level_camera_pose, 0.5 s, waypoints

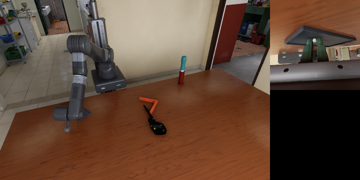R -394 685 796, 1 66 75, -100 0 1, 8. Base. Camera 703, -2 55 84, 100 4 0
R401671449501566575400500501008 B500500500

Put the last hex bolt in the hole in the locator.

R408664447502572569400499504000
